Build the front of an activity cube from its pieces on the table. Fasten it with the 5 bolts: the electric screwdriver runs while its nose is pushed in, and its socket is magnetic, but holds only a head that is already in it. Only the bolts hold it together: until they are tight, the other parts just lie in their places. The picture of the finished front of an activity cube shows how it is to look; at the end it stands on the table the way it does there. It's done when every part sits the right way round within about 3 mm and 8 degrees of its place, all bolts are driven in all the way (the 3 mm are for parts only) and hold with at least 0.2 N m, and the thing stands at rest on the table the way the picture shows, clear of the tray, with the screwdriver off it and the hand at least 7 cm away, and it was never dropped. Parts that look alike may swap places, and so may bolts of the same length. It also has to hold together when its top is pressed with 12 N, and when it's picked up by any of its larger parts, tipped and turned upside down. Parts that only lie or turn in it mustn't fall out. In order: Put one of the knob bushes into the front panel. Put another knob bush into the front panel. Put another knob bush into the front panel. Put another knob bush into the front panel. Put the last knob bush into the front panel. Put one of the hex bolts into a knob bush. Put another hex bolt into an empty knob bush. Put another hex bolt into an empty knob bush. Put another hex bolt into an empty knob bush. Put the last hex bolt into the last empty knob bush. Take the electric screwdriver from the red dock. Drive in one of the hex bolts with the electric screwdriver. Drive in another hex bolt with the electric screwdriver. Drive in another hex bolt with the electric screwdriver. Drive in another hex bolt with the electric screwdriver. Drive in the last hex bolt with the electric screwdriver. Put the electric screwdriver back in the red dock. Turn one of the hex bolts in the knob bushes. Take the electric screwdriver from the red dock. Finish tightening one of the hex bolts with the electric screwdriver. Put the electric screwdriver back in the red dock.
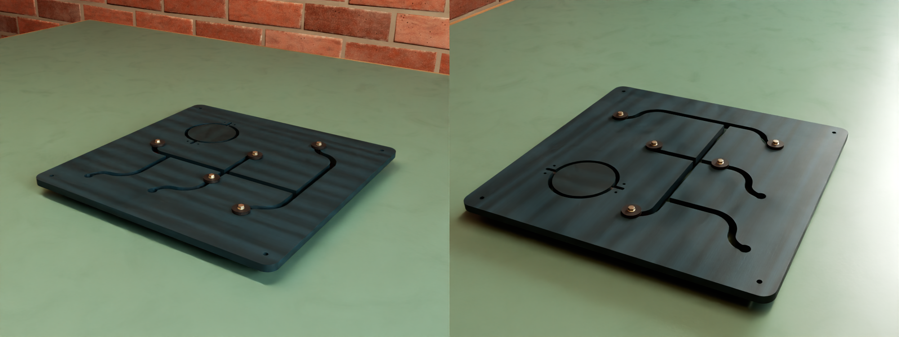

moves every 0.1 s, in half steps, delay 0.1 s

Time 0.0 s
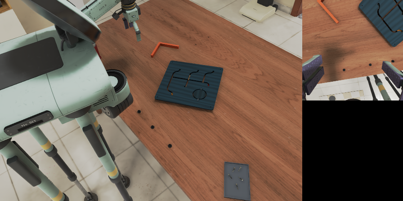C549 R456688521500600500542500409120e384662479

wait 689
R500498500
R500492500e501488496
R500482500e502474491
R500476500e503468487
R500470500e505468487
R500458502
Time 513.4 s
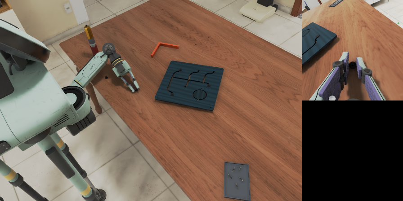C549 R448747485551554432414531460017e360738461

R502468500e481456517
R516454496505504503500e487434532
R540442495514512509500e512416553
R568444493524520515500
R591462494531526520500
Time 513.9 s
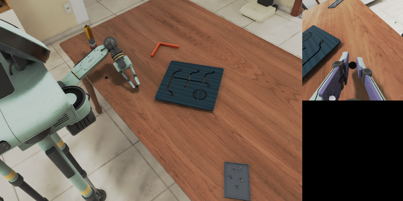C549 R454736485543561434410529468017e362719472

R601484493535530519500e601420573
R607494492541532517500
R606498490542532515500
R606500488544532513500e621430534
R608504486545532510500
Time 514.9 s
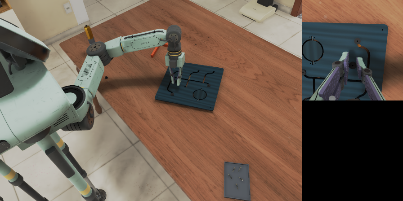C549 R509734478498599487407503536017e422687487

R526536498514508497500
R510522500
R502508502502502500500
R498502500
hold
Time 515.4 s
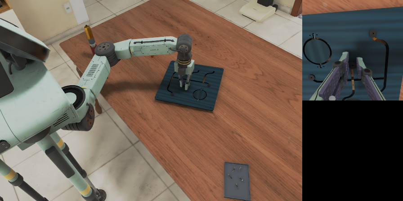C549 R514740478499600496409501541017e425689486

hold
hold
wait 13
R498502500499502496500
R498506502500506492500
R498506502502506491500
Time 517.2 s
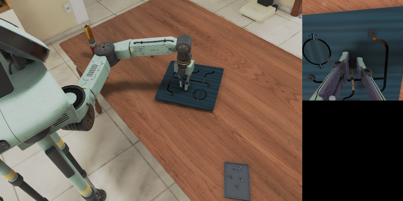C549 R514740478500600496409501542017e424689486

R500504500
R500504500
R500504500
R500504500
hold
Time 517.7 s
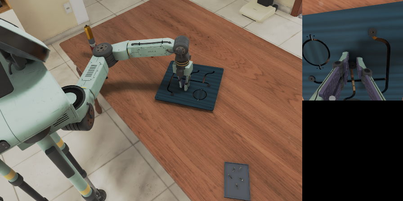C549 R514742478503600497411504545017e422690487

R500504500
R500504500
R500504500
R500504500
R500504500
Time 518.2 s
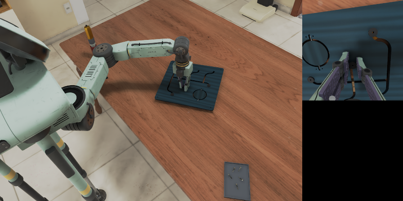C549 R514742478503600497411504545017e422691487

R500504500
hold
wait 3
Re519614485
hold
hold
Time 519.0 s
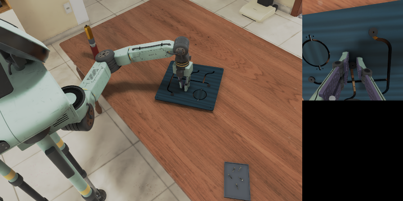C549 R514743478504600497411505545017e423700486

hold
hold
hold
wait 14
R500502500501500504500
R500502500501500506500
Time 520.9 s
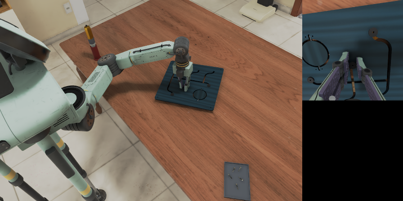C549 R514743478503600498411503545017e425705485

hold
hold
hold
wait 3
Re505526495
hold
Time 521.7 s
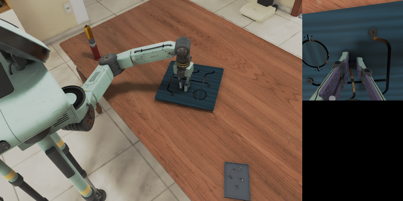C549 R514743478501600498411502545017e426704485

hold
hold
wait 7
R498500500500500500514
R498500500500500500509
hold
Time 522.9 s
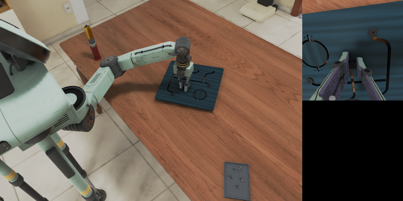C549 R514743478501600498411502545019e426707484

R500502500
hold
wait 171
R500498500
R500490500e498484502
R495482503e492468508
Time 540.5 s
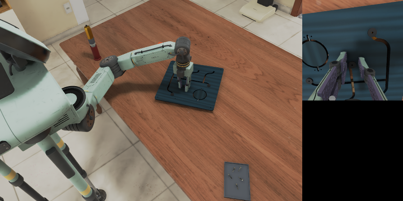C549 R513743478501600498410502545026e426707484

R485476507498498500503e480456511
R462476515496496501500e456448516
R434478523496492501500e424434519
R411488531495490503495e407450515
R404490536493490504500e403456506
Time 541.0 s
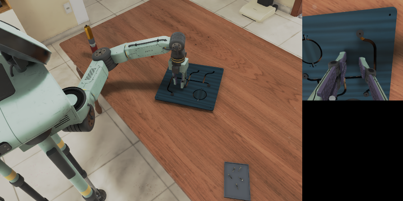C549 R503737482500600496409502541029e412693488

R404496536493490504500e402466502
R401504535495488503506
R399506535495488503500e408504490
R401502535493490504500
R403498532493490504500e416480482
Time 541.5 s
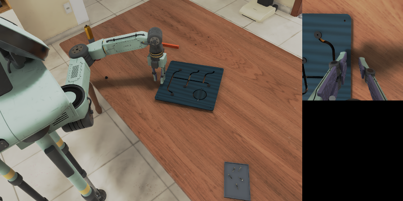C549 R477737491499600491405502531025e387690487

R401500535493488504500e415470476
R404498536495490503500
R402504537495490503500
R400506537493488504500e432504470
R404500536493488504500e435490468
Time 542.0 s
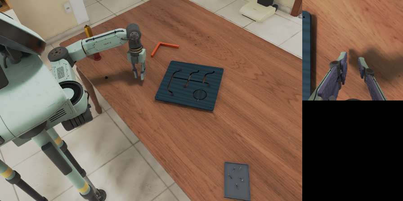C549 R453737500498599485403501523025e369687481

R405498534495490503500e441468466
R406500536494490501500e445472465
R404502536492490502500
R402500537492490502500
R403498534495490503500e462476468
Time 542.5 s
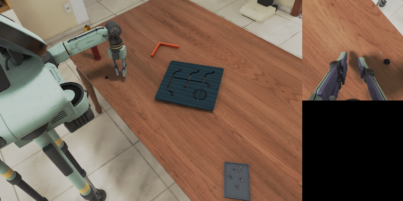C549 R425737510498597478401501512025e351684471

R409508531495490503500e471466470
R426516527496492501500
R449524520498494500500
R476522510
R490514502498498502500
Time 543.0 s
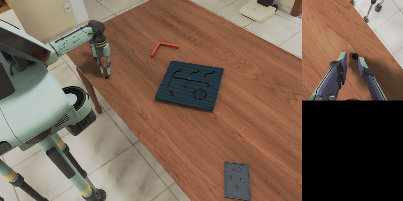C549 R406741517499597474400500505025e345682466

hold
R500500500500500500500
hold
hold
hold
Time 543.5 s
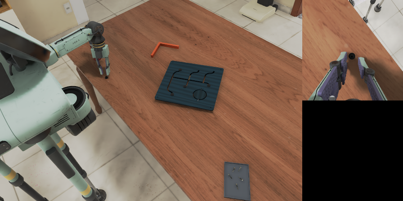C549 R405742517499596474400500504025e345682466

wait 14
R500502500500500500490
R502510500
R504522499
R504526499
R502524500
R500514500
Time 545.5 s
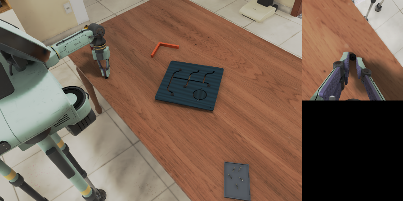C549 R406746517499596474400500504015e346684466

R498506500500502502485
hold
R498504500500500500500
hold
hold
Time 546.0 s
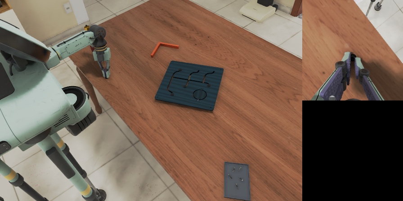C549 R406747517499597474400500505008e346685466

hold
hold
hold
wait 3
Re509626502
hold
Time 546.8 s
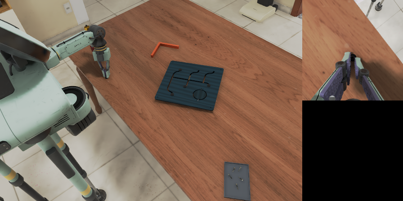C549 R406747517498597474400500505008e346686466

hold
hold
R500498500
R500492500e498482500
R508482498506496499500e490468494
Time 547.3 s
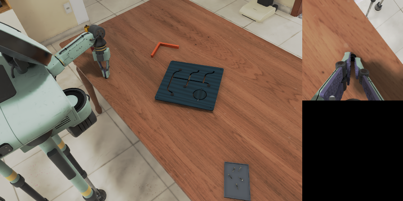C549 R406747517499597474400500505008e346700467

R518474498515488493500e478462483
R534474496528476487500e464458467
R550484493539466483500e455478457
R559488491547462481500
R563498488550460485500
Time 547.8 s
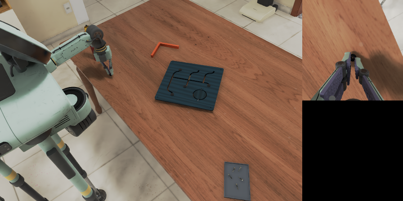C549 R414742516510599498401510486008e340692461

R567496489553458488500
R569498486551460490500
R569500486552462494500
R571502486553460498500
R571502488554460502500
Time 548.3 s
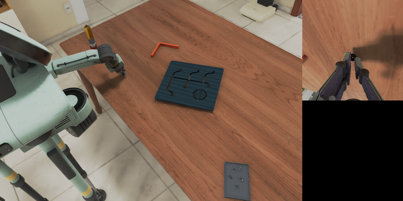C549 R434742512507584553415532460008e341694462

R572502492553460506500
R574504493552458511500e668482607
R572506494550458513500e700456596
R564508494544464515500e700450569
R548512495531474511500e664446536
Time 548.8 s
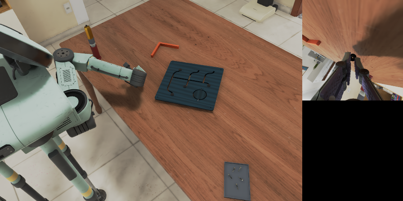C549 R451743510480555581426546451008e374690483

R528516498518484508500e614454513
R512508499
R502500500500498500500
hold
hold
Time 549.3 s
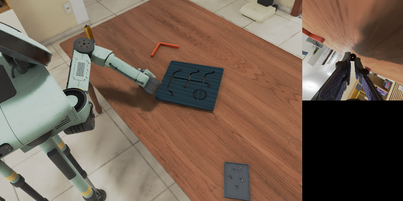C549 R456745510469544584429549449008e398681488

hold
R500502500
R500506500e508490500
R502508500e514482499
R502506500e514482497
R500506500e512484497
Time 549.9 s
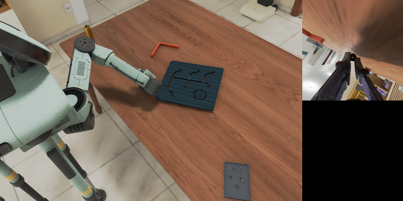C549 R456746510469544585429549449008e400679487

R502504502e512482497
R502504500e514482497
R500506500e512486497
R500500500e496504501
hold
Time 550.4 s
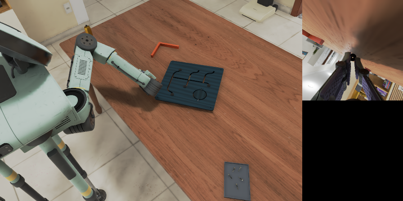C549 R457747510469543585429549449008e403675487

hold
hold
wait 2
R500502500
R503504495e510494500
R506506490500500500515e518490498
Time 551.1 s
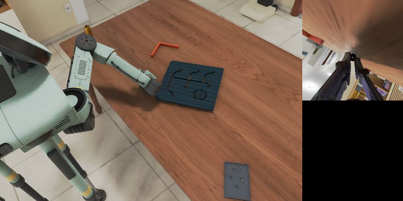C549 R457747510469543585429549449008e403676487

R509506484500500500508e522488497
R508502482e524486497
R512500479e524484497
R514498478498500498508e526484496
R512496481e523482495
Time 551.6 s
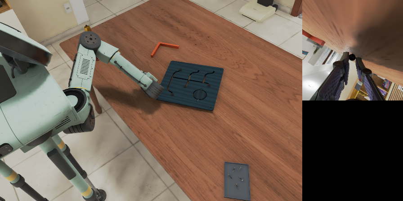C549 R459747506469543585429549449016e408673486

R511492483e521480493
R509492486e517480492
R506490490500500500500
Re507486496
hold
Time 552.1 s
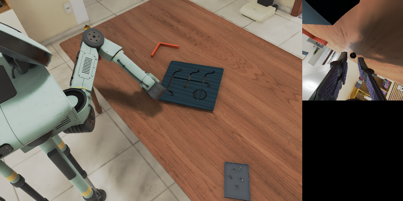C549 R461745502469544585429549449024e413668484

hold
R500500500
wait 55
R500498500498500500500
R499490504487502497500
R495482507473506492500
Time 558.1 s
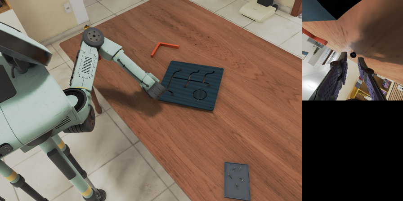C549 R461745502469544584429549449024e413667484

R494480512458510487500
R495484513447514483500e366500489
R493486516442518480500
R490486519439520477500
R490486519439522477500
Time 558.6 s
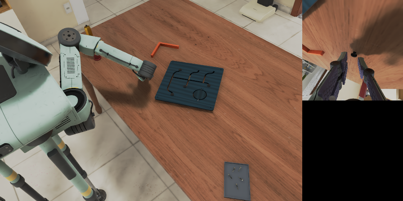C549 R460741505483576563429535439024e386664482

R491490516441524475500
R494492518444526472500
R492492518444526470500
R491494516445528467500
R491496516447528465500
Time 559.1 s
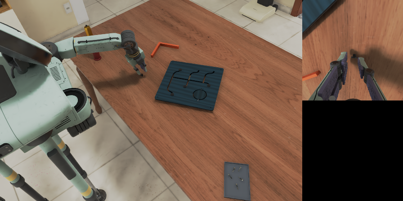C549 R457738509513598515421519442024e362677476

R491498514449528464500
R491500512451528464500e510576508
R491504512452526462500
R491506514452526462500e534560515
R494514512455524463500
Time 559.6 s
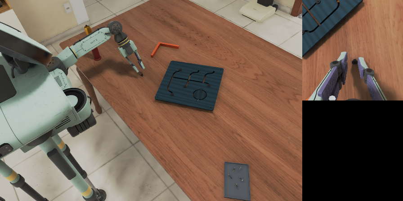C549 R455737513542583463415523453024e361699477

R494522510459522466500e553558515
R495536503470514476500
R498542500485508489500
R500530498495504497500
hold
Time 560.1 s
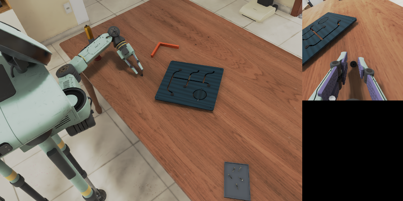C549 R453744515552555434414531458024e372713480

R500500500500500500500
hold
hold
hold
hold
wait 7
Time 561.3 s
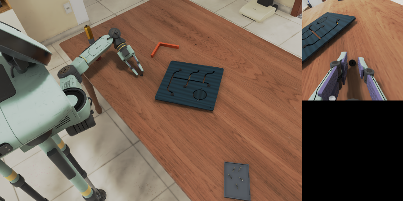C549 R453745515551554433414531459024e373713480

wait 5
R502502498
R506506492
R510510490
R508512492
R503510495
hold
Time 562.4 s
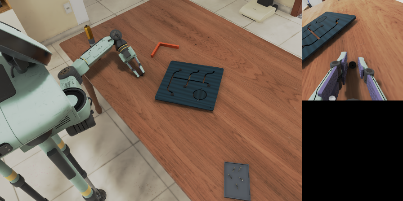C549 R455747514552554433414531459024e372715480

R502502500500500500477
R502502500
hold
hold
hold
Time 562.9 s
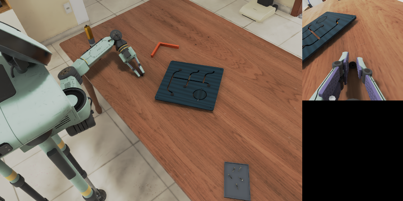C549 R455747514552554434415531459017e372715480

hold
R498504498
hold
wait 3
Re555614479
hold
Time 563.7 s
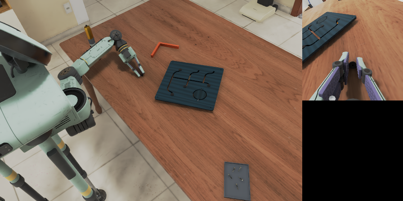C549 R455747514552554434415532458017e372716479

hold
hold
hold
hold
hold
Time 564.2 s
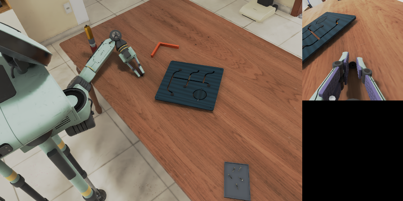C549 R455747513552554433415532459017e379730477

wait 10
R498498500
R498492500e493486504
R500480500500500502500e487472507
R504468501e484464510
R518454496505496505500e480454511
R537442492512490509500
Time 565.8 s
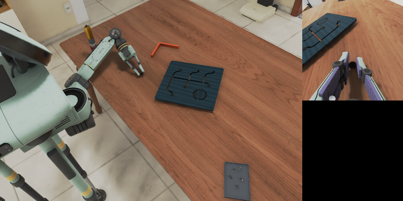C549 R455743513551555434414531459017e377725478

R564448483520484516500
R585468478524480523500e507460513
R597484474527478527500
R598492471527478529500
R600498471527476529500e545446525
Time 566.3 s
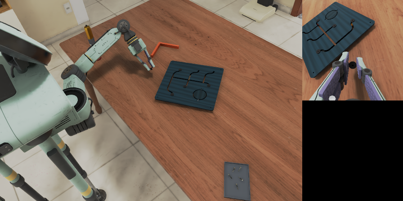C549 R475733508547576455416523451017e380711483

R599500473525476529500
R601502475524476532500
R601502477522478532500e603428520
R600500479522478532500
R600500479520478534500
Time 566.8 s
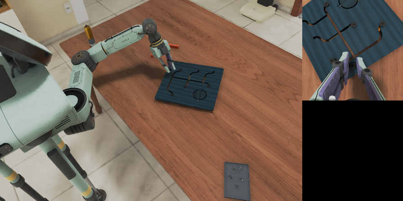C549 R499733502531593479422512439017e397697488

R596510478518478533500
R588522480515480529500
R564532485511486522500
R539538493507492515500e562496482
R514526499
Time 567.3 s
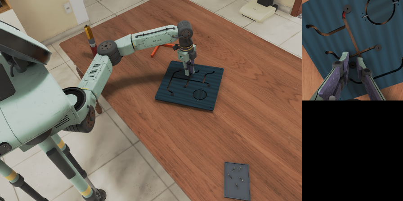C549 R523737496505600496432501427017e431686485

R502510500
R498502500
hold
hold
hold
hold
